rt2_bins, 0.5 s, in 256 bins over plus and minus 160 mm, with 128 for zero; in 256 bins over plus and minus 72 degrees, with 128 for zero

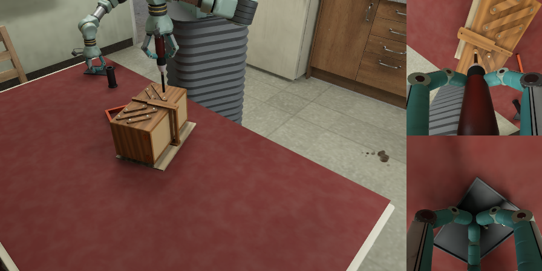R 571 -220 2, 5 9 -99, -44 -89 -10, 9, tips 0 -12 132, 10 6 131, -11 6 131. L 364 485 346, 0 2 -100, 99 16 1, 25, tips 0 23 132, 18 -9 131, -17 -8 131. Base. Camera 634 1547 835, -29 -74 -61, -93 37 -1

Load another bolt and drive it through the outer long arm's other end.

0 128 128 127 128 128 128 255 128 130 128 126 127 128 130 127 128 128 128 128 128 128 128 236 128 128 128 128 128 128 128 128 128 128 128 128
